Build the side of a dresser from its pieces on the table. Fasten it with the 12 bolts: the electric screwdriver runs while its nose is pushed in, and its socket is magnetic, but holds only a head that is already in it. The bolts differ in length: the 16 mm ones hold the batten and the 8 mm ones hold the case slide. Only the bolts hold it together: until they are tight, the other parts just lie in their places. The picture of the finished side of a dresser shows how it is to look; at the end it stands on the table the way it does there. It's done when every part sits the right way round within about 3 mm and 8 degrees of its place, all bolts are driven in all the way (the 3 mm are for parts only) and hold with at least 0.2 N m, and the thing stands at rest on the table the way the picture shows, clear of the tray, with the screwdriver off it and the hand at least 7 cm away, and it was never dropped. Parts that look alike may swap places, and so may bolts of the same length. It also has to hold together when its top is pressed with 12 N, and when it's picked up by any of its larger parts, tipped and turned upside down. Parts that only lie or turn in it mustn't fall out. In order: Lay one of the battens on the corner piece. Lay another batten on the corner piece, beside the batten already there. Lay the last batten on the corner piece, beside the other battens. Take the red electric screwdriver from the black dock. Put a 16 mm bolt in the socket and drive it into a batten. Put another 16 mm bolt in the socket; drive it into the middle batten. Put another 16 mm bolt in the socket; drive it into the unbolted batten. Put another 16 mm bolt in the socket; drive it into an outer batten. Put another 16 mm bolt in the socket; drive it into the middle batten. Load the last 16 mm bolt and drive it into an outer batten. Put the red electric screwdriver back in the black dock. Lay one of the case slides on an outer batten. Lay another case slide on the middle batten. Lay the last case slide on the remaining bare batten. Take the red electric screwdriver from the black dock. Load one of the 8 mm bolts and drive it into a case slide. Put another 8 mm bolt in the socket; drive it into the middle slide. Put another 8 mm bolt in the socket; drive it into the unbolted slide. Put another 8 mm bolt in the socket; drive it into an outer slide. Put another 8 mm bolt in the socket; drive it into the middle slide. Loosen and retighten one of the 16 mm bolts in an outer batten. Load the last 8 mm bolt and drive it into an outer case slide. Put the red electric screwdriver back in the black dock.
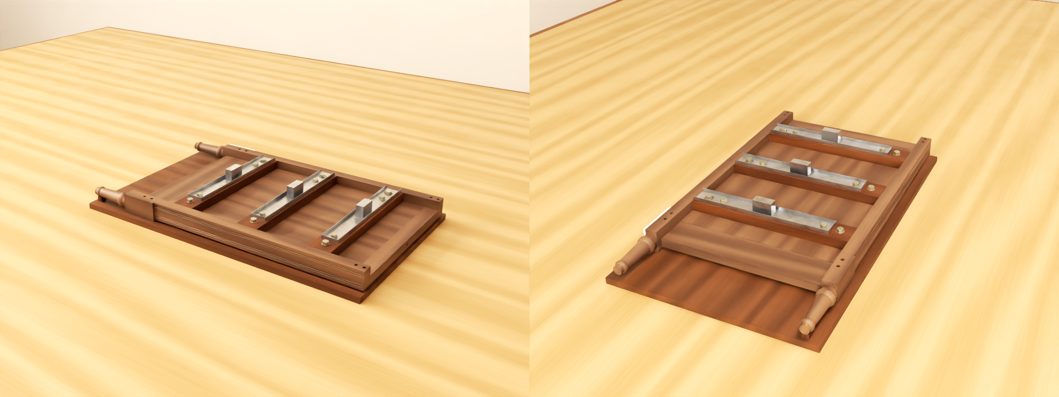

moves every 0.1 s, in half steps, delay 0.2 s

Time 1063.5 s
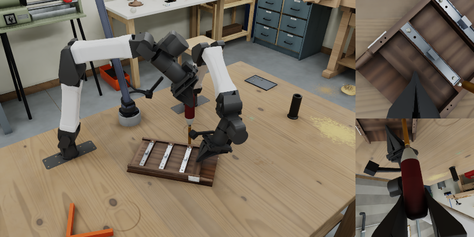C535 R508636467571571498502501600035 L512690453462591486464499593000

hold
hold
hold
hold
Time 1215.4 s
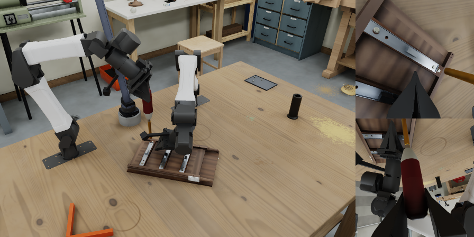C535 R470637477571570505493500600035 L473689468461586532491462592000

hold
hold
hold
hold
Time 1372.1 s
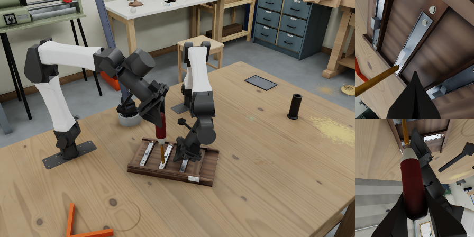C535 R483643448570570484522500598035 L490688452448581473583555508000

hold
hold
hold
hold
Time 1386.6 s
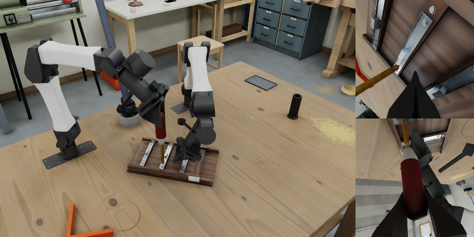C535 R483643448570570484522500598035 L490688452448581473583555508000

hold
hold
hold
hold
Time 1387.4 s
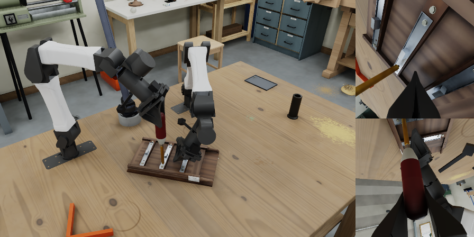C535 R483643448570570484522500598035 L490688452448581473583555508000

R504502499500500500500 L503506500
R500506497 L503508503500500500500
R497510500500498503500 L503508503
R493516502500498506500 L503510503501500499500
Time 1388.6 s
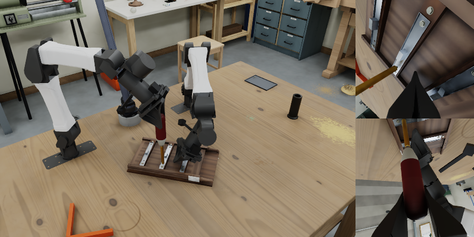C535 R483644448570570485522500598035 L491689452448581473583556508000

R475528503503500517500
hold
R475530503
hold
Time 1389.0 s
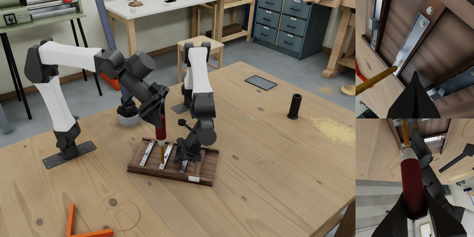C535 R483645448570570485522500598035 L491689452448581473583556508000

R473530505
R475530506
R475532506
hold
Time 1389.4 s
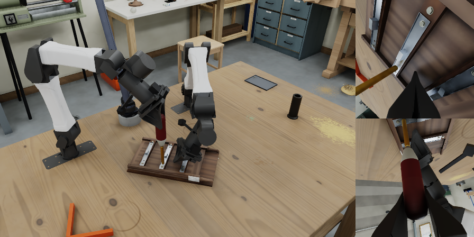C535 R483645448570570485521500598035 L491689452448581473583556508000

R473532502
hold
hold
hold
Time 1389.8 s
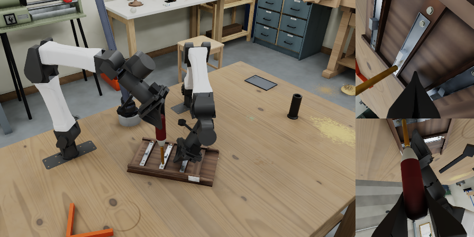C535 R483645448570570485521500598035 L491689452448581473583556508000

R473532505
hold
hold
R475532506
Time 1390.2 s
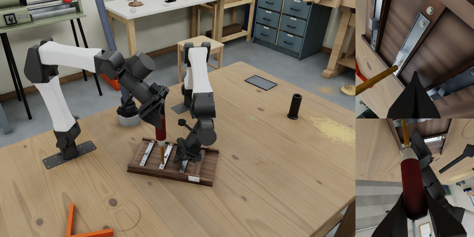C535 R483645448570570485521500598035 L491689452448581473583556508000

hold
R475532503
hold
hold
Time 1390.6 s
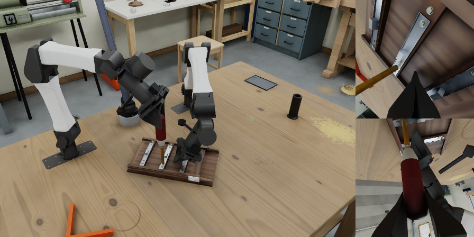C535 R483645448570570485521500598035 L491689452448581473582556508000

hold
hold
hold
hold
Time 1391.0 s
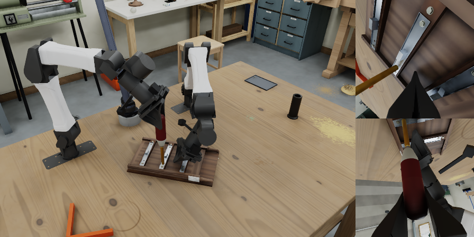C535 R483645448570570485521500598035 L491689452448581473582556508000

hold
hold
hold
hold
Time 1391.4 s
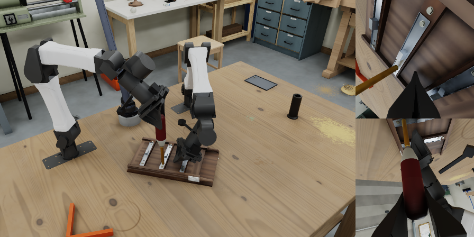C535 R483645448570570485521500598035 L491689452448581473582556508000

R476530505
R480522503503502514500
R487514502502502510500
R496500499500502503500
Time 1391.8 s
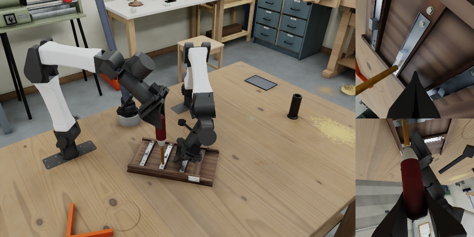C535 R483645448570570485521500598035 L491689452448581473582556508000

R506488494499502496500
R511480494497502494500
R514470494497502492500
R515460493
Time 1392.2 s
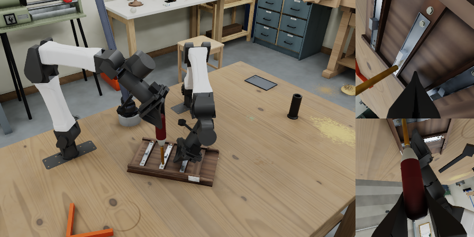C535 R483644448570570485521500598035 L491689452448581473582556508000

R514452494 L507510501
R513450493
R511454494
hold
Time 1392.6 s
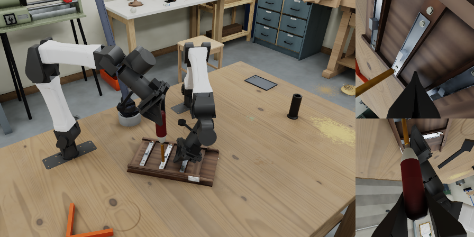C535 R483640448570570485521500598035 L491689452448581473582556508000

R511478494
hold
hold
hold
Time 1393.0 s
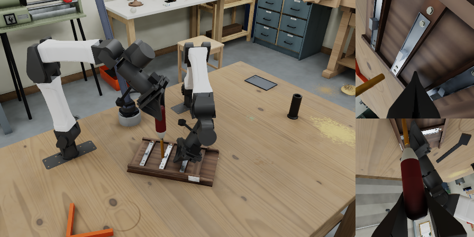C535 R483636448570570485521500598035 L491689452448581473582556508000

hold
hold
hold
hold
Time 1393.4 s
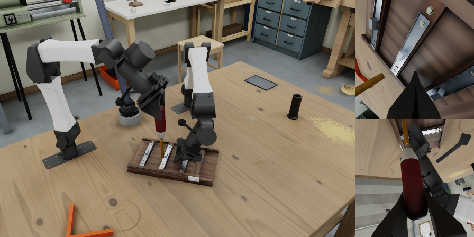C535 R483636448570570485521500598035 L491689452448581473582556508000

hold
hold
hold
hold
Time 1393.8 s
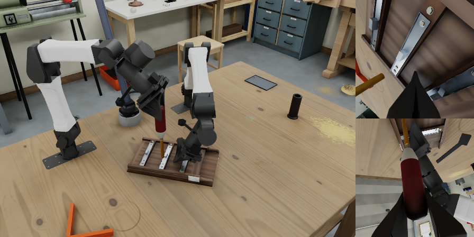C535 R483636448570570485521500598035 L491689452448581473582556508000

hold
hold
hold
hold
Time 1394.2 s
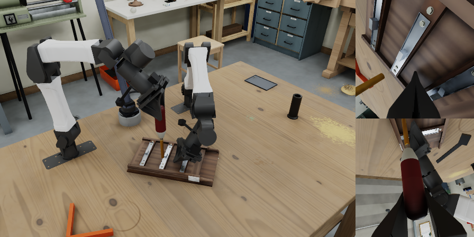C535 R483636448570570485521500598035 L491689452448581473582556508000

hold
hold
hold
hold
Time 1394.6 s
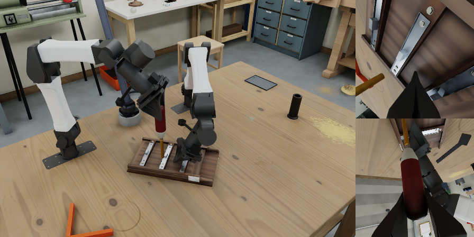C535 R483636448570570485521500598035 L491689452448581473582556508000

hold
hold
hold
hold
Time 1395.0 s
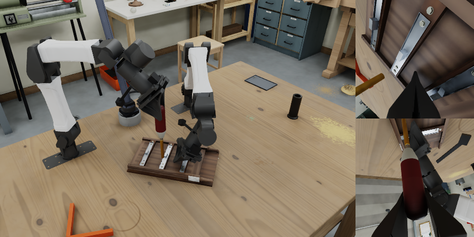C535 R483636448570570485521500598035 L491689452448581473582556508000

hold
hold
hold
hold
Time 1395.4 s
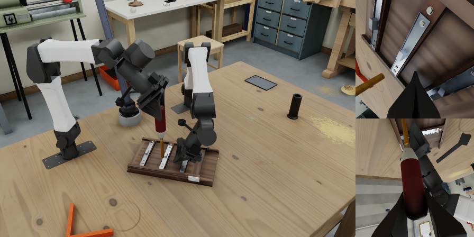C535 R483636448570570485521500598035 L491689452448581473582556508000

hold
hold
hold
hold
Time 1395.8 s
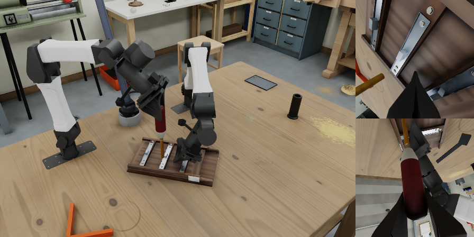C535 R483636448570570485521500598035 L491689452448581473582556508000

hold
hold
hold
hold
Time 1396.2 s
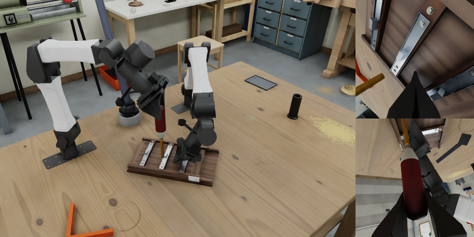C535 R483636448570570485521500598035 L491689452448581473582556508000

hold
hold
hold
hold
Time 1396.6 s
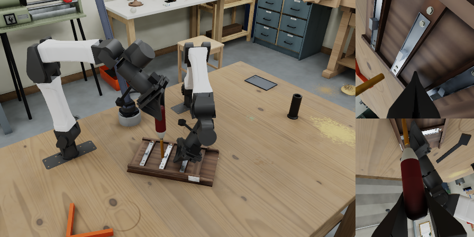C535 R483636448570570485521500598035 L491689452448581473582556508000

hold
hold
hold
hold
